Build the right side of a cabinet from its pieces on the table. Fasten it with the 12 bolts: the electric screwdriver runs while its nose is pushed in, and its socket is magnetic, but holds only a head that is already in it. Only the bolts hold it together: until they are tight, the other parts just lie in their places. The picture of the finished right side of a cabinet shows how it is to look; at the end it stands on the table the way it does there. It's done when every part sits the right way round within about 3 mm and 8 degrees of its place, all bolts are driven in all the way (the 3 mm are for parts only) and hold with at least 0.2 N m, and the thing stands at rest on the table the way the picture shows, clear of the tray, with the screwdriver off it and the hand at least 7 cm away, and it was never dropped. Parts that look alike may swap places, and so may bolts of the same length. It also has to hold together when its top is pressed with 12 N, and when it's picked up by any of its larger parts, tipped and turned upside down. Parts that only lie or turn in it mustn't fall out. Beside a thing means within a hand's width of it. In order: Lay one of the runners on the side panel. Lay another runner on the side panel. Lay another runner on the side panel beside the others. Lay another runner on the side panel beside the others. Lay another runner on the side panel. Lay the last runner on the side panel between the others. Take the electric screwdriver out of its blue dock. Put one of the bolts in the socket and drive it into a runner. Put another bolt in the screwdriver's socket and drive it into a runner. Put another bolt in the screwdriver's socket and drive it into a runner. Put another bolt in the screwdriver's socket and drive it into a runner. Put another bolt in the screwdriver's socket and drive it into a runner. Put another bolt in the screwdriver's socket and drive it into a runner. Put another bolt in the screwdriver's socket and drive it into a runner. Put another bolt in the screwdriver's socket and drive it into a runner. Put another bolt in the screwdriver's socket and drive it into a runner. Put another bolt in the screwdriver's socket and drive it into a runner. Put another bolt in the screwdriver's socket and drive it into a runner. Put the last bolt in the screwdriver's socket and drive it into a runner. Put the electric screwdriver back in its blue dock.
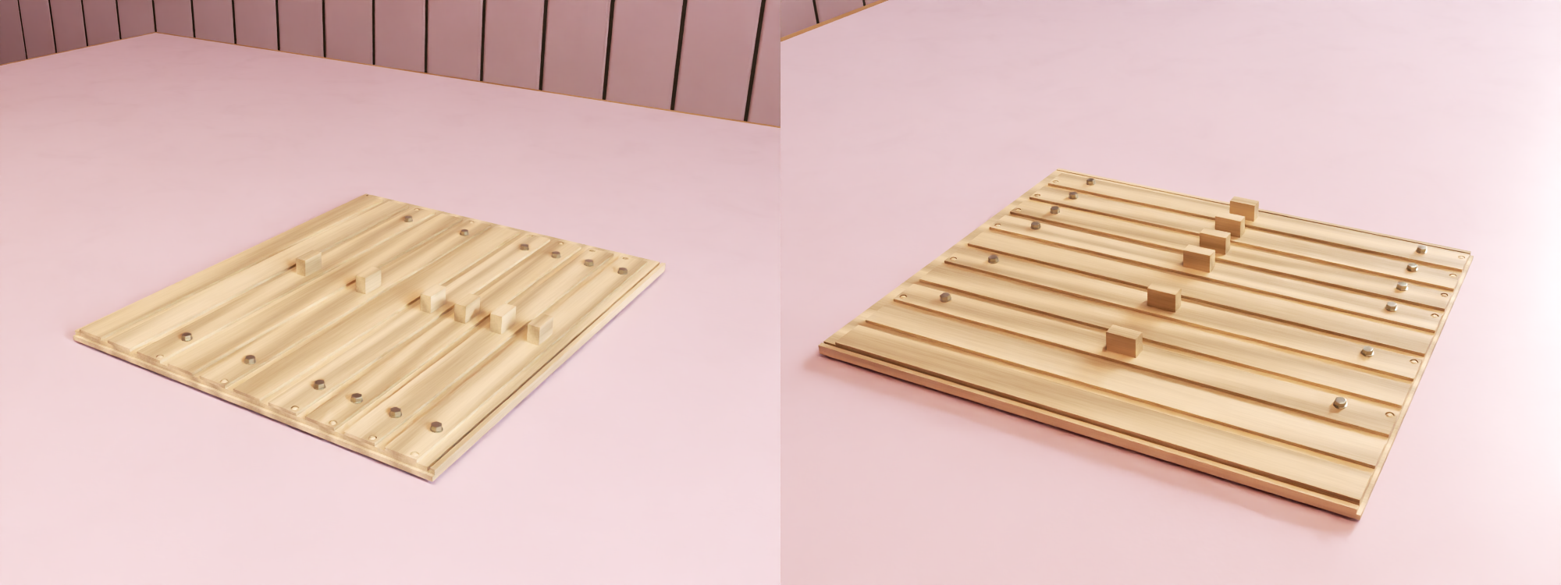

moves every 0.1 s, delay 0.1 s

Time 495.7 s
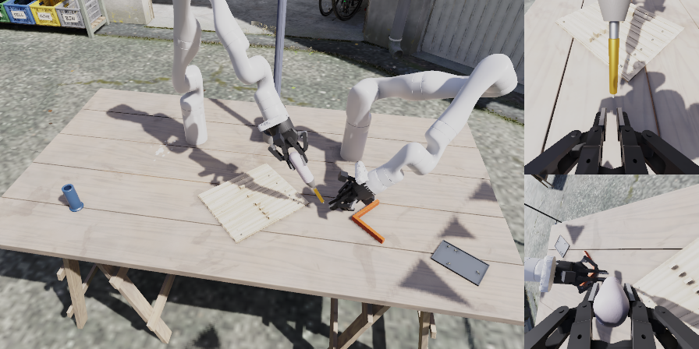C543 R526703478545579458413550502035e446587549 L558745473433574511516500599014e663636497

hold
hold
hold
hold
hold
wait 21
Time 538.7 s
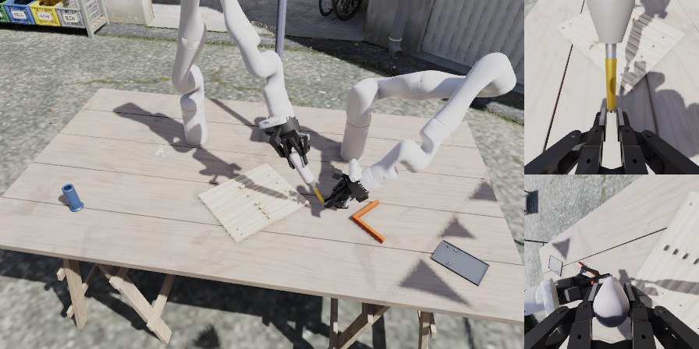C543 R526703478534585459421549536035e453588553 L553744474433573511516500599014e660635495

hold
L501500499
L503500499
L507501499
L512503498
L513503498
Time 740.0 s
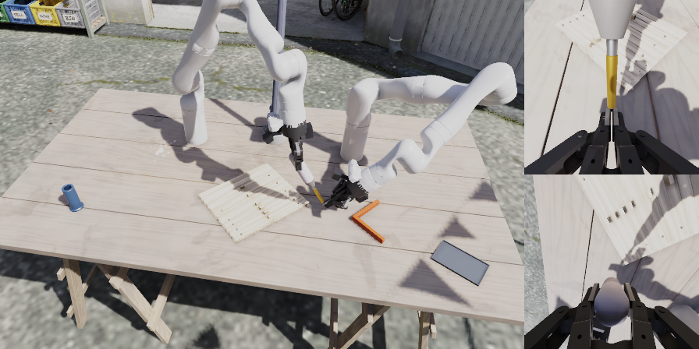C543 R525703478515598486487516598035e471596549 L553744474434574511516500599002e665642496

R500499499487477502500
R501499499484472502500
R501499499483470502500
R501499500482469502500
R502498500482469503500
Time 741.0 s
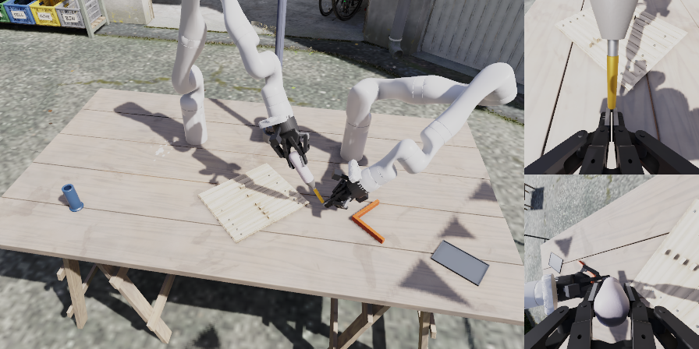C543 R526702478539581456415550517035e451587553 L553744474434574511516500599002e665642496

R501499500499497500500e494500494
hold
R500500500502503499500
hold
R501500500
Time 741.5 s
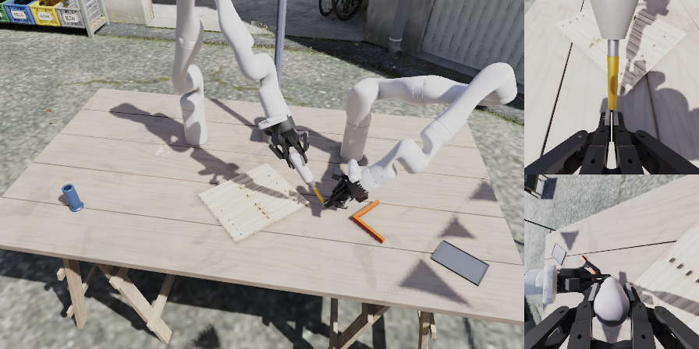C543 R526702478540581456415550515035e449587552 L553744474434574511516500599002e665643496

R501499500500500500500
R501500500
hold
hold
hold
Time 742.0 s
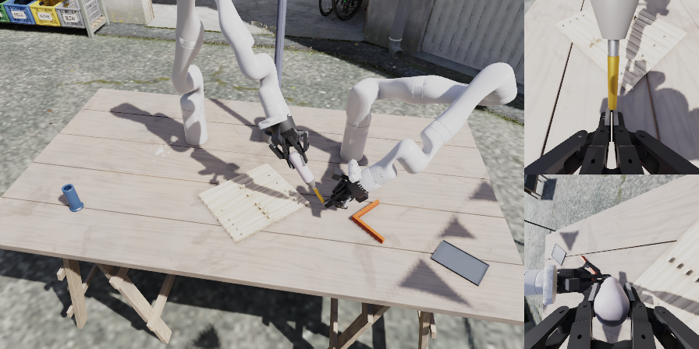C543 R526702478540581456415550515035e449587552 L553744474434574511516500599002e665643496

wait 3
L500500500
L501501500
L503503500
L505506499
L506507499
L505505499
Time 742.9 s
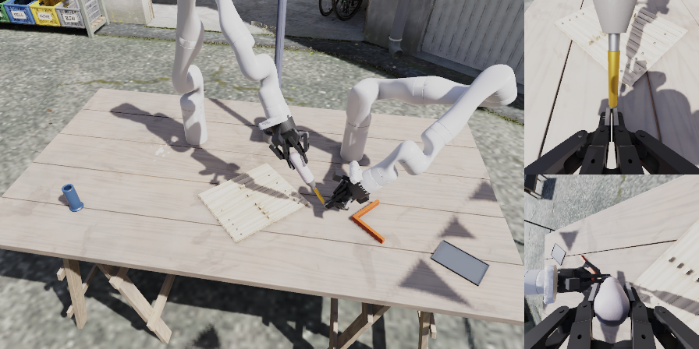C543 R526703478540581457415550515035e449587552 L555746474433574511516500599002e667645496

L504502499
L502502499
L500501500
hold
hold
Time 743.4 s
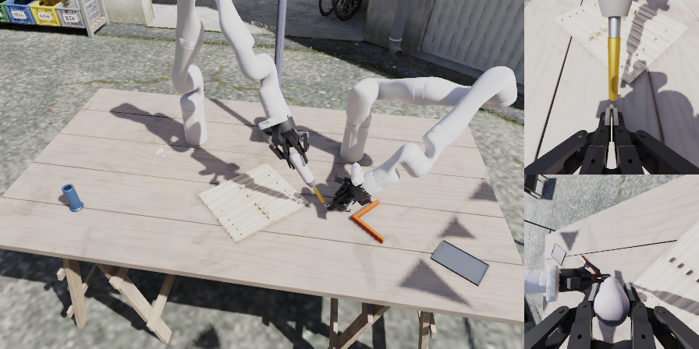C543 R526703478540581457415550515035e449587552 L556747474433574511516500599002e667645496

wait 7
L499499500
L497498501
L496497501
L496497502
L497496501
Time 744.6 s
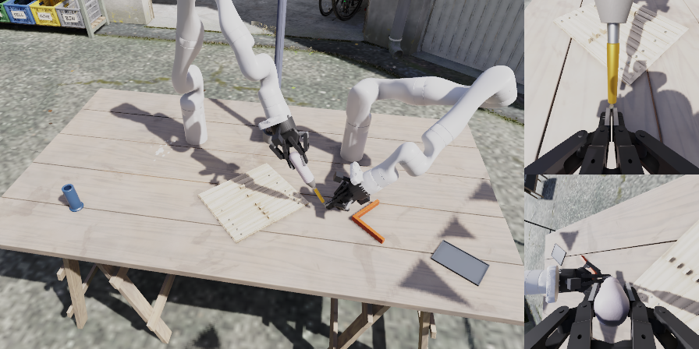C543 R526703478540581456415550515035e449587552 L555746474434574511516500599002e666644496

L499496501
L500496500
L501497500
L501497500
hold
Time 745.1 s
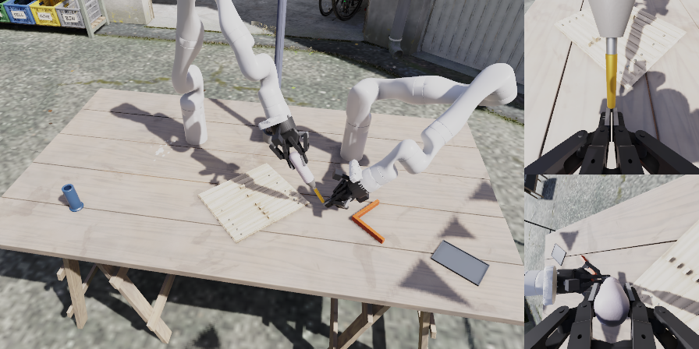C543 R526703478540581456415550515035e449587552 L554744474434574511516500599002e666643497

L500498500
L499498500
R500499500 L499498500
hold
L499499500
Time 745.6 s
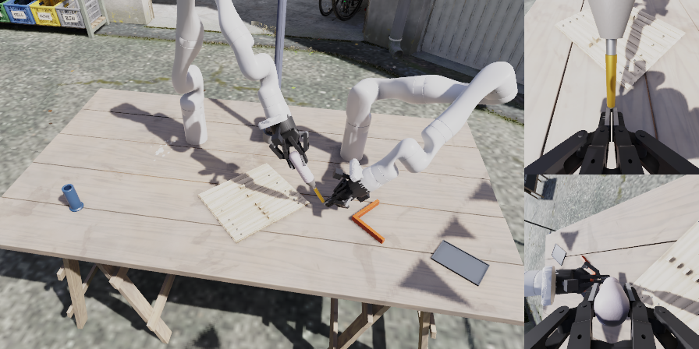C543 R526702478540581456415550515035e449587552 L554744474434574511516500599002e666642497

hold
hold
L499499500
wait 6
L500500500
L501501500
L501502499
L501502499
hold
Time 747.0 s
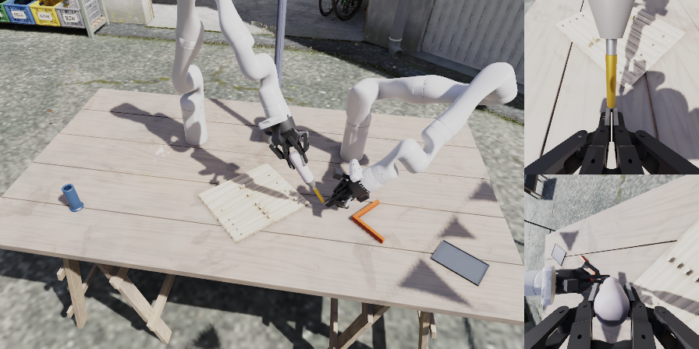C543 R526703478540581456415550515035e449587552 L554744474433574511516500599002e666643496

L500501500
L499500500
L499499500
L499498500
hold
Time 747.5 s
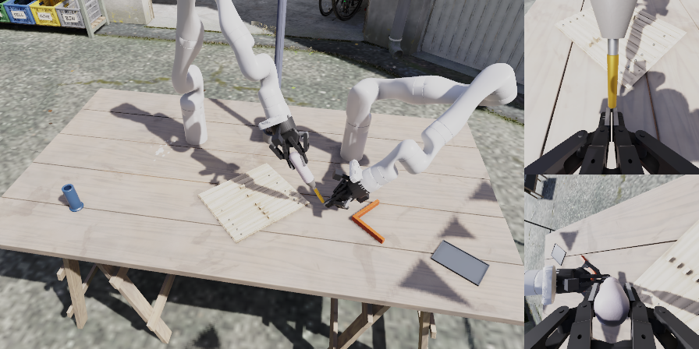C543 R526703478540581457415550515035e449587552 L554744474434574511516500599002e666643496

L499498500
hold
L499498500
hold
hold
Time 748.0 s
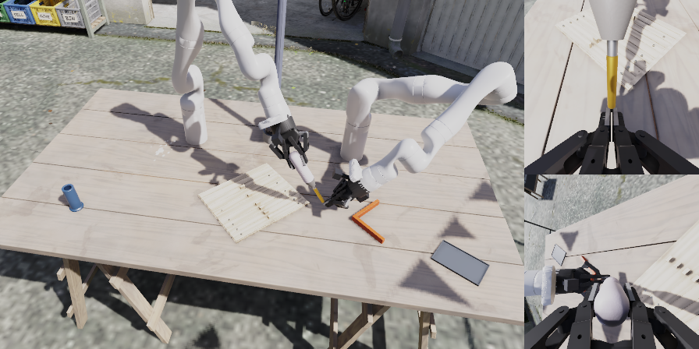C543 R526702478540581456415550515035e449587552 L554744474434574511516500599002e666642496

hold
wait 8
R501500500501501499500
R500500500503505499500 L500499500
R500500499507511499500
R500501500511519498500
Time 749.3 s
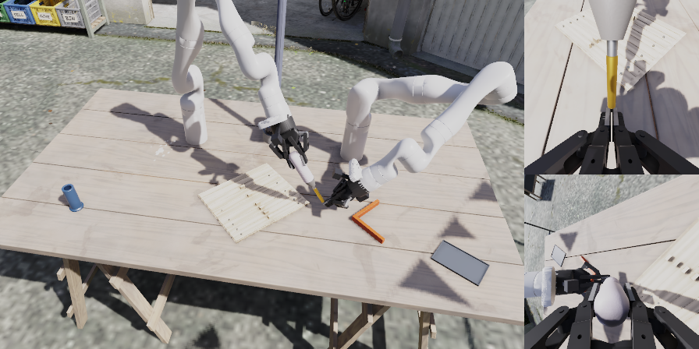C543 R526702478538582457416550521035e451587553 L554743474434574511516500599002e666642496

R499500500514525497500
R499500501516529497500
R500499500518530497500
R500500500518531497500
R500500501517531497500
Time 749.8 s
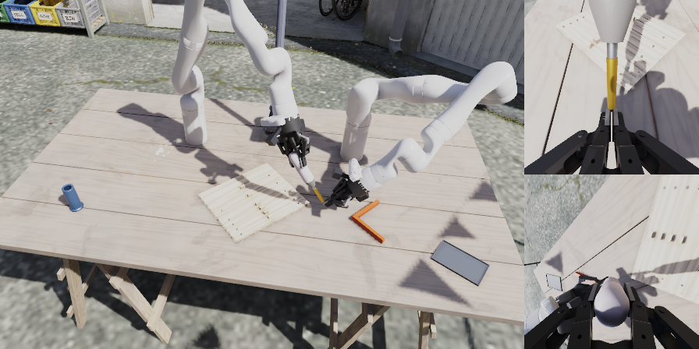C543 R526703478523592467441540570035e459590550 L554743474434574510516500599002e666642496

R500500501517530497500
R499499500518530497500
R499500500518530497500
R500500500514524498500
R500499500506510499500
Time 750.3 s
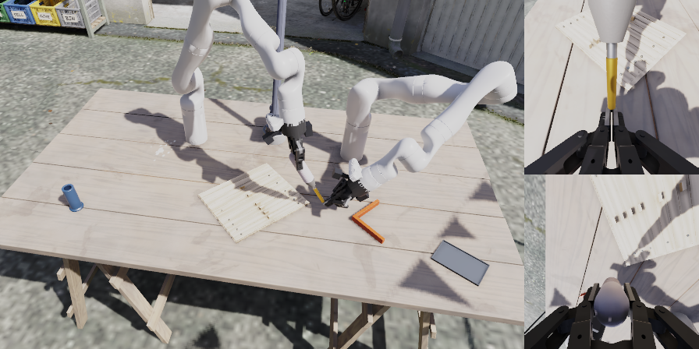C543 R525703478515598487491514599035e466596543 L554743474434574511516500599002e666642496

R500499500499499500500
hold
hold
R499499500500499500500
hold
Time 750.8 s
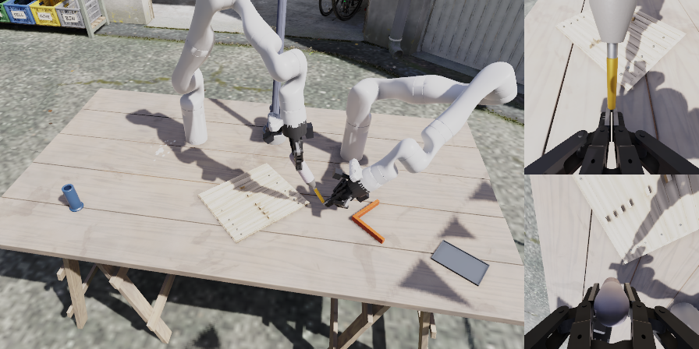C543 R525703478515598488493513599035e466596543 L554743474434574511516500599002e666642496

R500499500
hold
hold
hold
hold
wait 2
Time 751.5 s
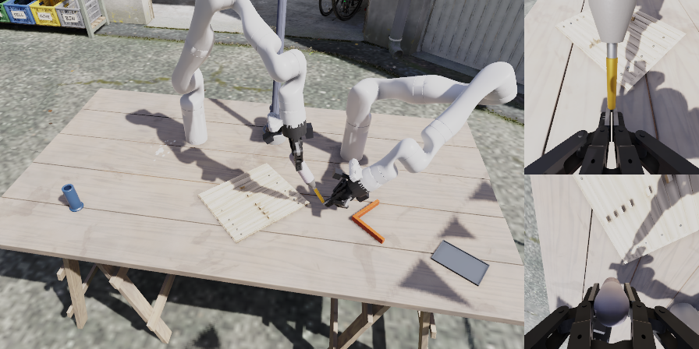C543 R525703478515598488493513599035e466596543 L554743474434574511516500599002e666642496

L500499500
L499497500
R500499500502504500500
R500500501506510499500e507505496
R500501501507511499500
hold
L500499500500501501514
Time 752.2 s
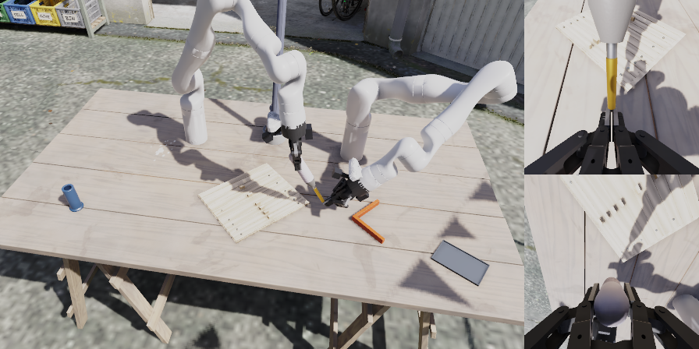C543 R525703478515599493504506600035e467597542 L553743474434574511516500599002e666642496

L499499500500500501508
hold
hold
L502501499
L504502499
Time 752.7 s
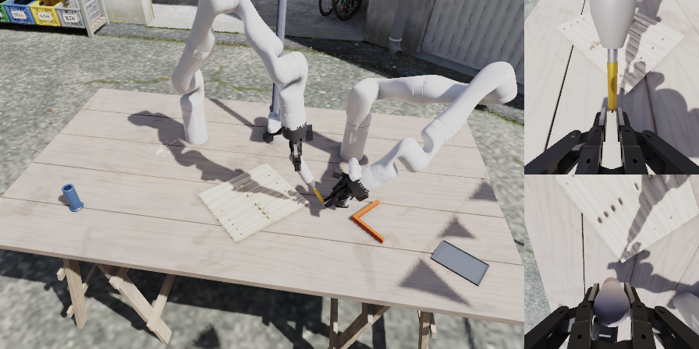C543 R525703479515599494504506600035e468597541 L553743474433574511516500599014e666642497

R500498499 L508502499
L512502498
L513502498e510509508
L510502499
L506502499
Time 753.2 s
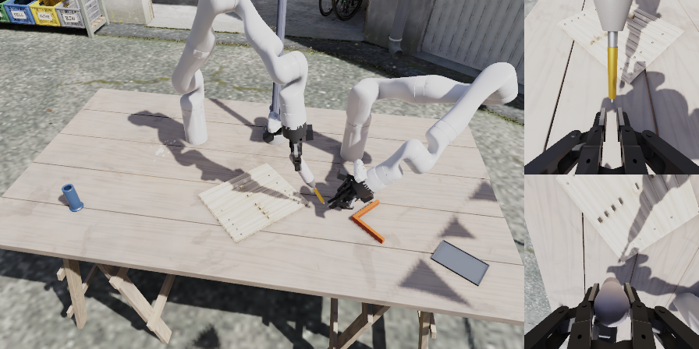C543 R525703478515599494504506600035e468597541 L558744473433574511516500599014e670645500

L502501499
hold
hold
hold
hold
hold
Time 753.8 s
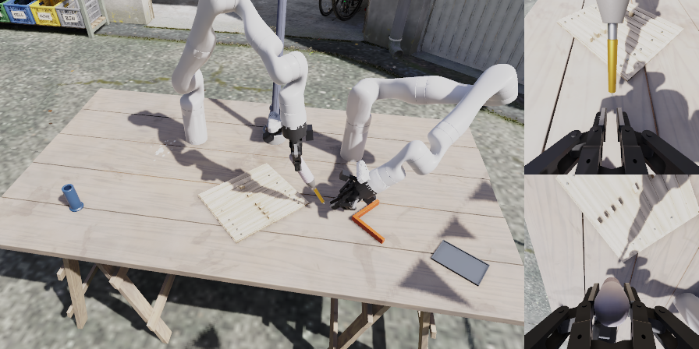C543 R525703478515599494504506600035e468597541 L559744473433574511516500599014e671646500

hold
hold
hold
hold
hold
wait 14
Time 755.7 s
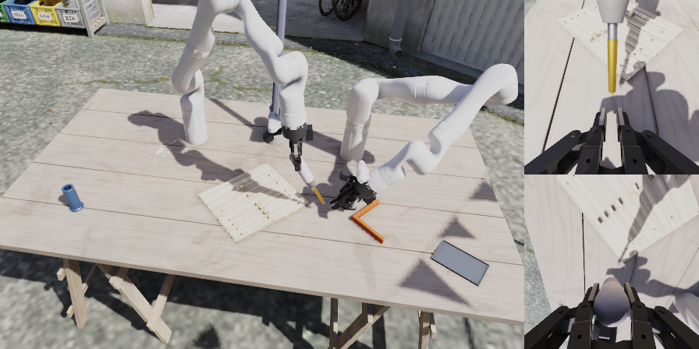C543 R525703478515599494504506600035e468597541 L559744473433574511516500599014e671646500

hold
hold
hold
hold
hold
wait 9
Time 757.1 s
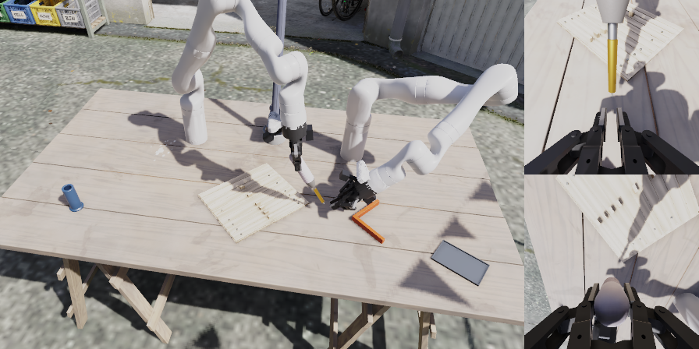C543 R525703478515599494504506600035e468597541 L559744473433574511516500599014e671646500

hold
hold
hold
hold
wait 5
L500499500500500500536
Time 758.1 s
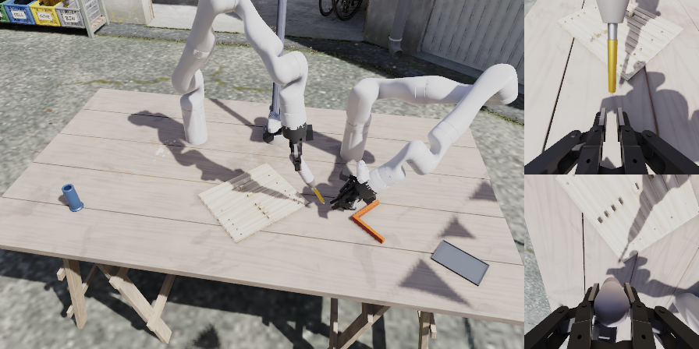C543 R525703478515599494504506600035e468597541 L559744473433574511516500599014e671646500

R499498500 L501497500
R498498500 L502494500500500501500
R493496500499497501500 L505486499501500504500
R486495501497492503500 L508475499501500506500
R477495501495486506500 L513463498501501509500
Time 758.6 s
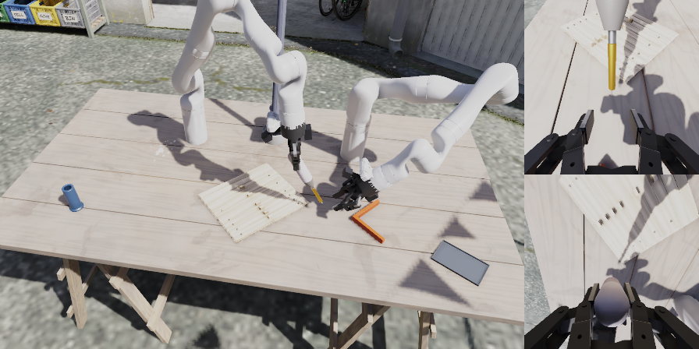C543 R522702479513599492499508600035e466596542 L561738473430570511516500599050e674647506

R469496501494480509500 L515454498502501512500
R462497501494474513500 L516450497503500513500
R459497501494470515500 L515450498503500513500
R456498501495469516500 L513456498502501511500
R455499501496469517500 L511465498502501509500
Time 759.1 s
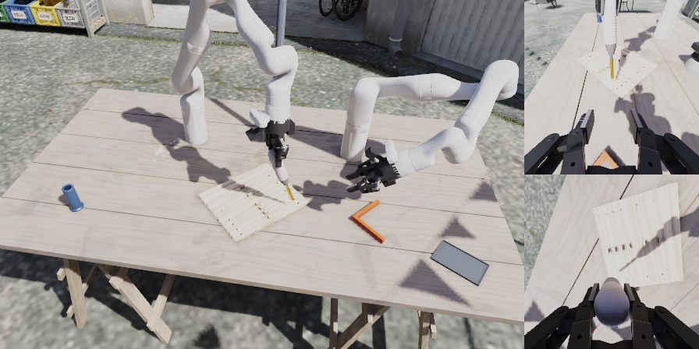C543 R503701479495599484451512586035e460592547 L569713472417555513516500599050e684653521

R454498501497469518500 L507478499502501506500
R454498501499468519500 L504489499501500504500
R455498501501469519500 L500496500
R457500501502471520500e495496508
R461502501502474518500 L500500500
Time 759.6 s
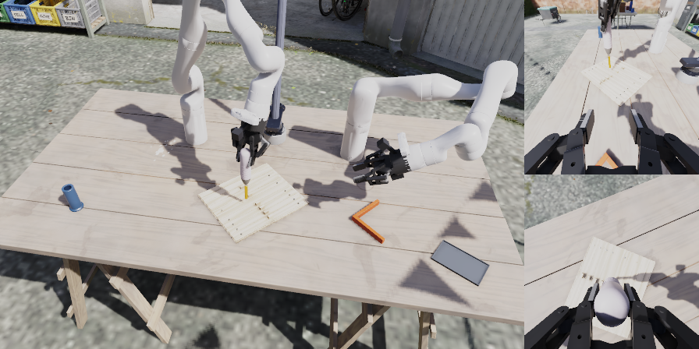C543 R480701479474593474412488545035e454588552 L571707471414549514516500599050e685655523

R467504501503478516500
R476504501503485512500
R485505501502491508500
R493504501501495504500
R497503501
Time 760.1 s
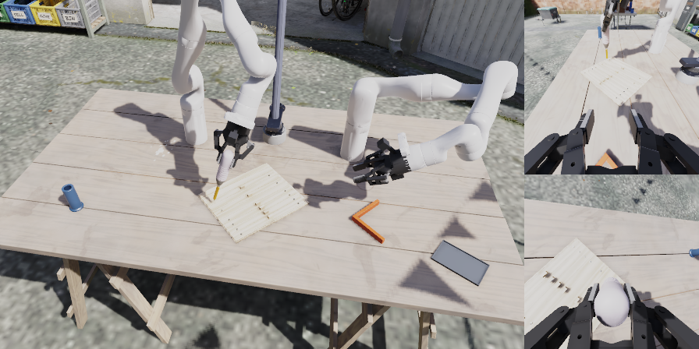C543 R468704480464588469407469520035e453588553 L571707471414549514516500599050e685655523

R500501501
R500500501500500501500
hold
hold
hold
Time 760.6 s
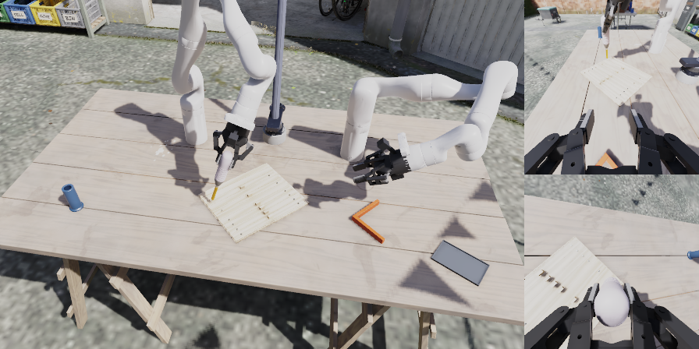C543 R468704480464588469407469520035e454588553 L571707471414549514516500599050e685655523

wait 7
R501501502
R502504503
R503506505
R503505504
R502503502
R501502500
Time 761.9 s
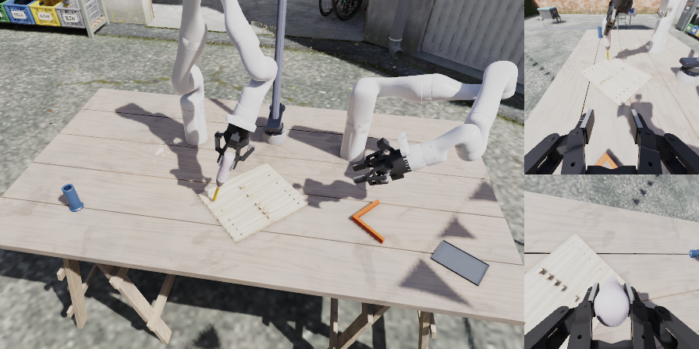C543 R469707481464588469407469520035e455588552 L571707471414549514516500599050e685655523

R500502500
R500502500
R500501499
R500501499
R500501500
